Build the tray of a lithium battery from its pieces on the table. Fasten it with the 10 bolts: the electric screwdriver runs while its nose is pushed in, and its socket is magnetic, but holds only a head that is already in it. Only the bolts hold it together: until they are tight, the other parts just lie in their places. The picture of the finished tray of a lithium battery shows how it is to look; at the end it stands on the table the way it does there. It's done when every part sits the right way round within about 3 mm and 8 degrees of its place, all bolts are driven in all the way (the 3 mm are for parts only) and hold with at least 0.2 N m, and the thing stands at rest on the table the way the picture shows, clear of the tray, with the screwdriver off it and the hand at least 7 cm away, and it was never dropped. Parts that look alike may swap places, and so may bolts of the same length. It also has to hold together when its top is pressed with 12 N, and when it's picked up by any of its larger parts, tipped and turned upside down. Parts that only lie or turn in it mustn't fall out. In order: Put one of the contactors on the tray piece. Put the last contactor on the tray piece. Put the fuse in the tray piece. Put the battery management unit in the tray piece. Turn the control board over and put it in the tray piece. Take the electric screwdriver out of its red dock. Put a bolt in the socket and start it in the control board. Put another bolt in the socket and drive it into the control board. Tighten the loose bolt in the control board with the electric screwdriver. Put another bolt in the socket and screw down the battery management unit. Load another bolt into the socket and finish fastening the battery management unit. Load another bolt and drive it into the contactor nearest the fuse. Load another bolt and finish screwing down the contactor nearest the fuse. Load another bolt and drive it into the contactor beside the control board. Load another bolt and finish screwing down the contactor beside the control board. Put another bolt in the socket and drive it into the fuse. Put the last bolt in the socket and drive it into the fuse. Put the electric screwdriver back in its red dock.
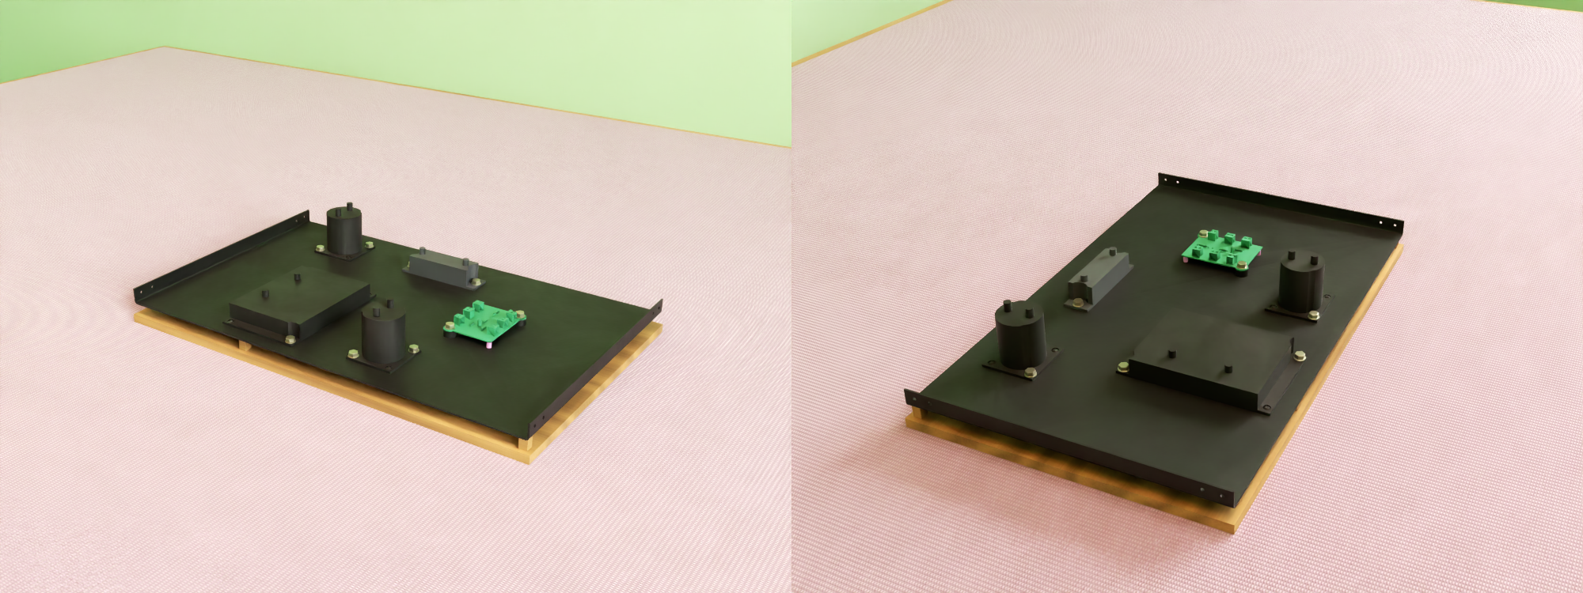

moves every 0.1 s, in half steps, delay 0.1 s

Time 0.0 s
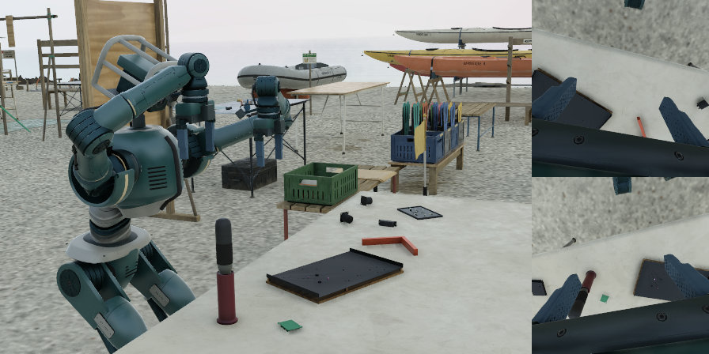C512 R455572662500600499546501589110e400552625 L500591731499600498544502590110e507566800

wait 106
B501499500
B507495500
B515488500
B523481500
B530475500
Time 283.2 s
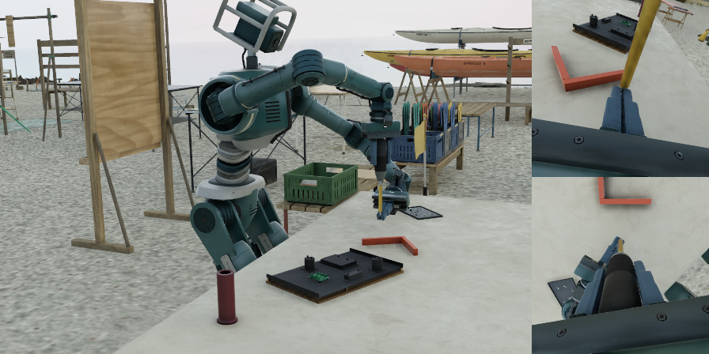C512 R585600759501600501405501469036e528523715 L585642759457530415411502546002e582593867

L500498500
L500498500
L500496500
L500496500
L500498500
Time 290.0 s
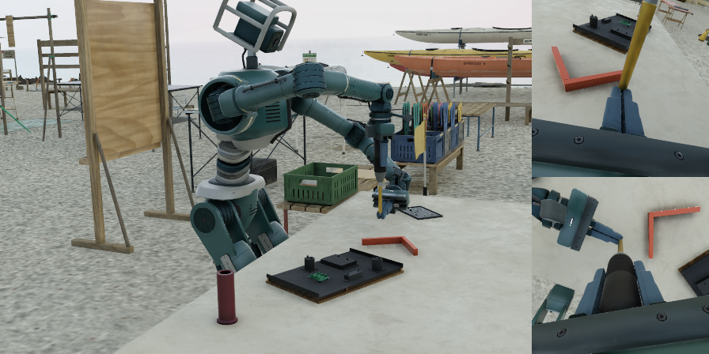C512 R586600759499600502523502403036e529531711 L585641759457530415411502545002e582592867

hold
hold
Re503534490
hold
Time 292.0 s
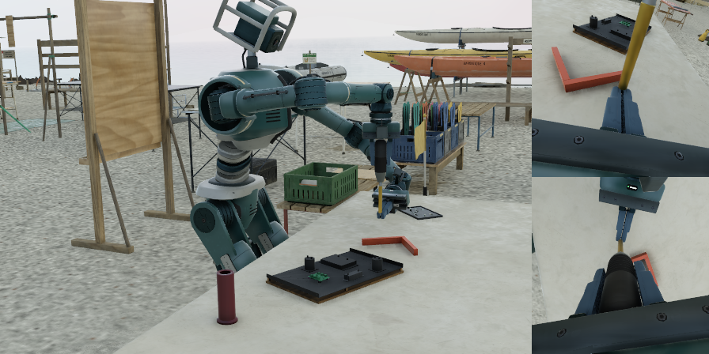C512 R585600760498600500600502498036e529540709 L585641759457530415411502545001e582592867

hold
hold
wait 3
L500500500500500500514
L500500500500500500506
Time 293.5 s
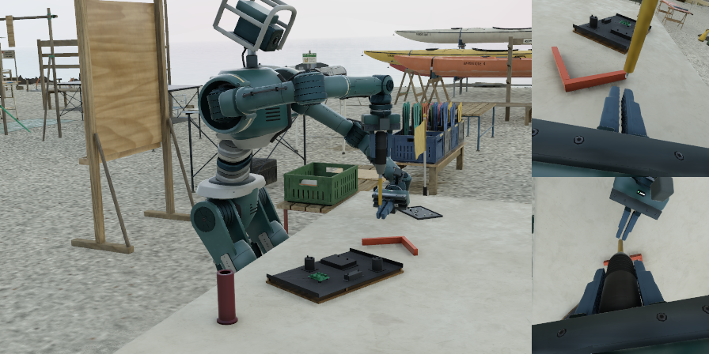C512 R585594760498600499599502510036e529537709 L585641759457530415411502546006e581592867

hold
hold
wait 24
L500500500500500500504
R497498494 L503500506502500500500
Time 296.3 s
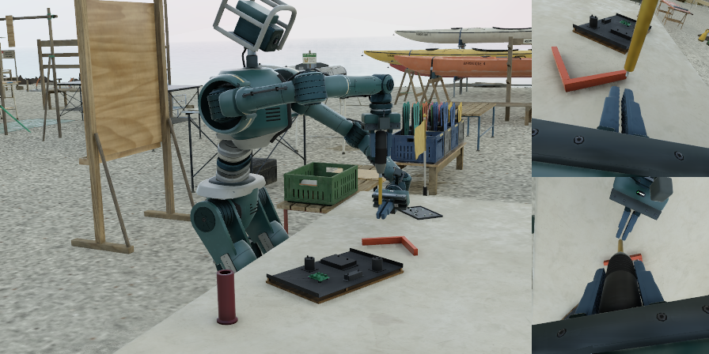C512 R585593760498600499599502510036e529537709 L585641759457530415411502546006e581592867

R493498487500504500500 L509500513506500499500
R485500472500508500500 L517502528515498496500
R476500461500512500500 L524506543523498492500
R466502444500518500500 L533508562533498490500
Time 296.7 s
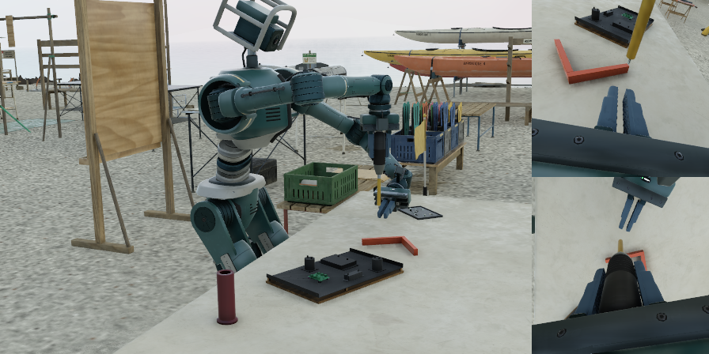C512 R583594756498600499600502506036e527537707 L588642763458537417411500545009e583590869

R457504429500522500500 L542508577540496488500
R451506416500526500500 L553510590546494487500
R447506410500528500500 L558512599550494485500
R448506408500528502500 L561510603552494484500
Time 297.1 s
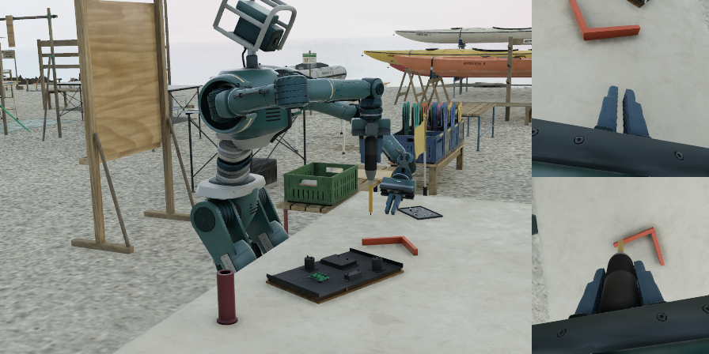C512 R574595741499600500599501489036e516537695 L597644780465563430409495541009e587576877

R446508406500528502500e419502451 L561508605552492482500e514422518
R446510406500528500500 L561506607552492482500
R446510406500528500500 L563506609552490482500
R446508406500530502500 L563506607551490479500
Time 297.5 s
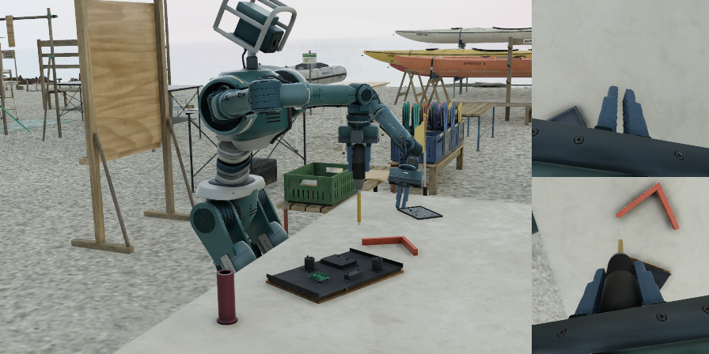C512 R563597721499600501595501470036e499539684 L610646802479588457406493533009e590561881

R446508406500530502500 L563506609551490479500
R446506404498528500500 L557506603547490479500
R446506404498528500500e419508483 L551506590542492480500e500488502
R446506406500528500500 L540510573534494484500e500508504
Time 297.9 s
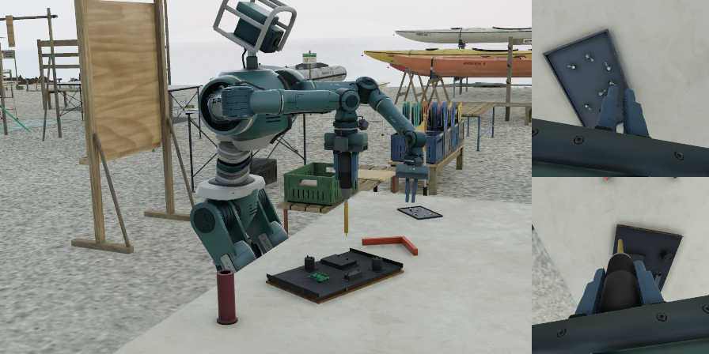C512 R551600701499600501587502450036e481542678 L623647824495599488403498524009e590552882

R446506406500530500500e428510494 L532516558528494487500
R446510406500530502500 L522516537519496492500
R448506406498528500500 L514512518511498495500
R447514412500526500500 L505516511
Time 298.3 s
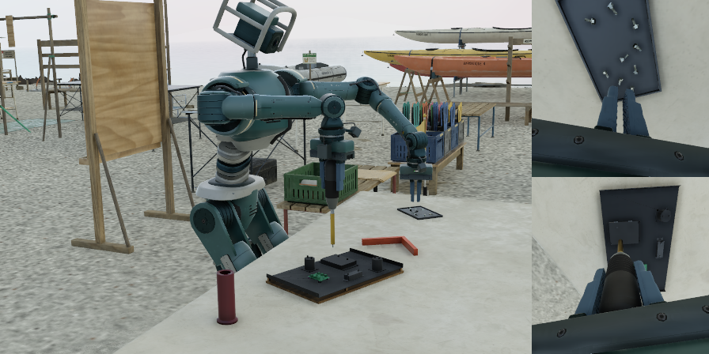C512 R540602681498600501574502433036e466544676 L629649834503600505402502520009e590553882

R452514420500524500500 L502510504
R463516436500520500500 L500504500
R471518451498516500500
R481518468498512500500
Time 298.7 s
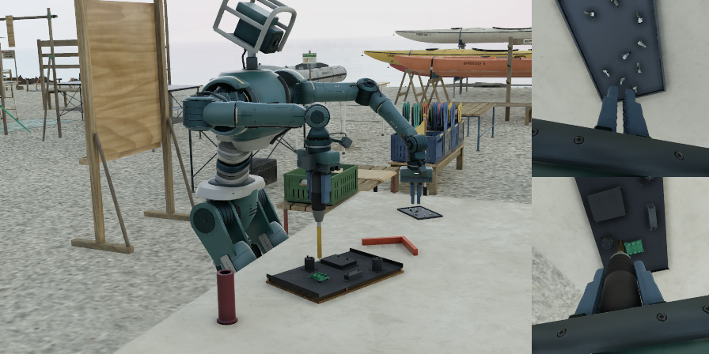C512 R531605666499600502562502422036e457548677 L629651835504600506402502520009e591554881

R488518479
R495514489500502500500
R498510496
hold
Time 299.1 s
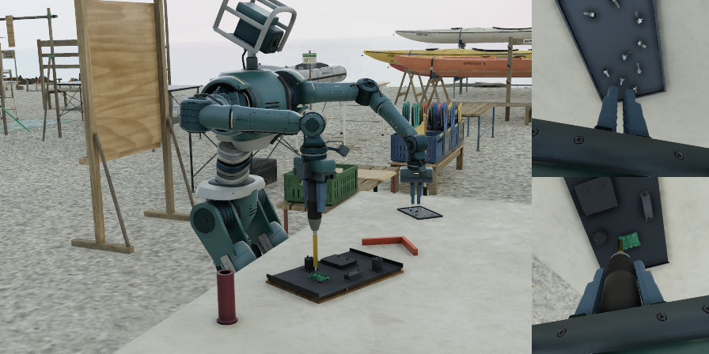C512 R529609661499600501559502419036e455549677 L629651835504600506402502520009e591554881

hold
R500498502
hold
hold
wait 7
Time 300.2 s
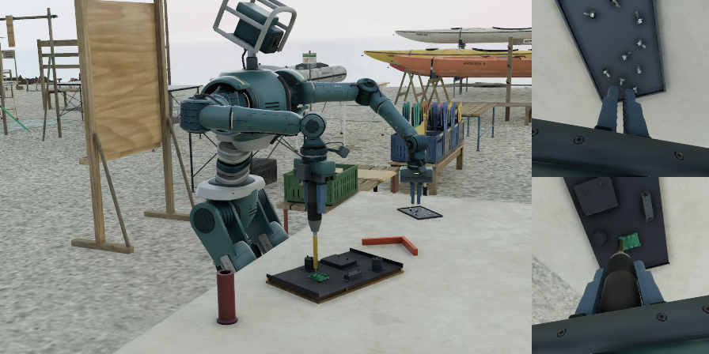C512 R529610662499600501559502419036e455549677 L629651835504600506402502520009e591554881

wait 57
L500500500500500500505
L498502496
L499504492
L499506490498500500497
L497506490
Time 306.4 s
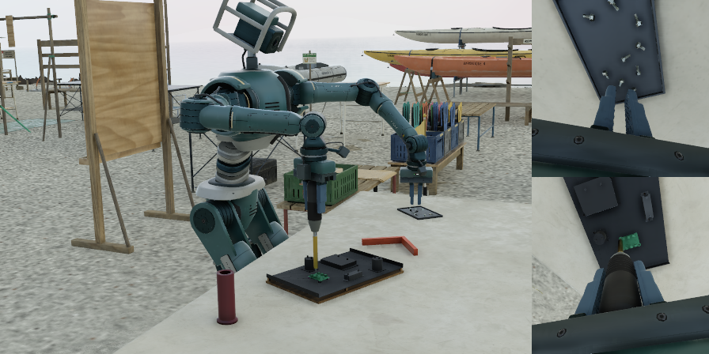C512 R529610662499600501559502419036e455549677 L629652834504600506402502520014e591554880

L497506492
L497506490498500500500
L499506490
L499508494
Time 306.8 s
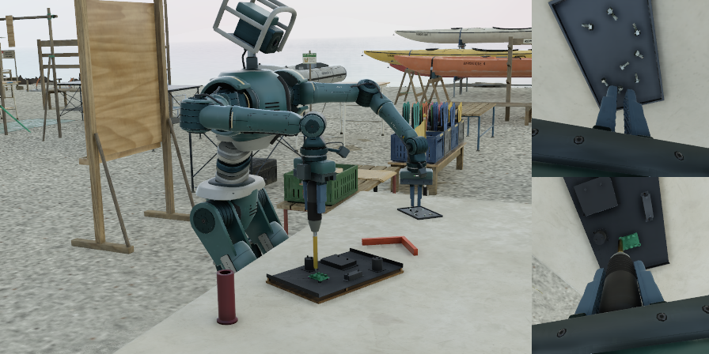C512 R529610662499600501559502419036e455549677 L629653832504600505402503520011e591555879

L500508498
L500510500
L500510500
L500510502
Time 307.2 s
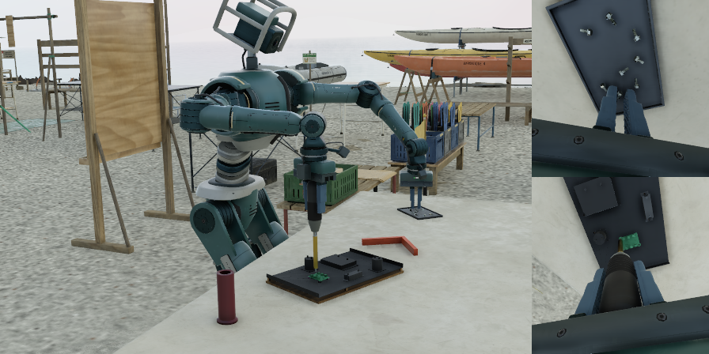C512 R529610662499600501559502419036e455549677 L628655831504600505402503520011e591556878

hold
L502504504
L501502508
L501500510
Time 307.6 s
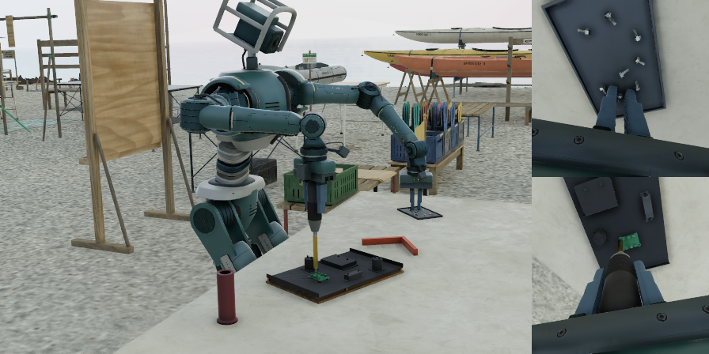C512 R529610662499600501559502419036e455549677 L629656831504600505402503520011e591557878

L501498510
L503500508
L503500508
L501500510
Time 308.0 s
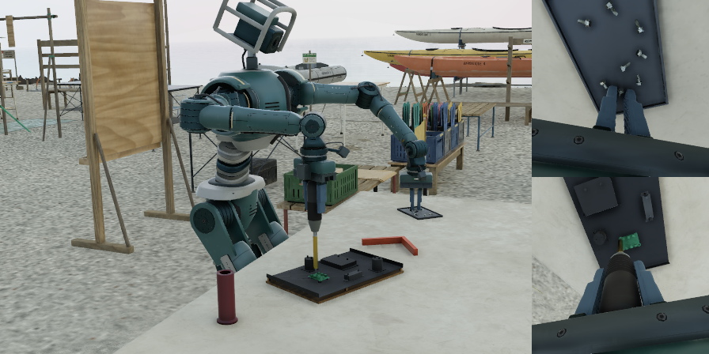C512 R529610662499600501559502419036e455549677 L629656833504600505402503520011e591557879

L501500508
L501502506
hold
L500502500
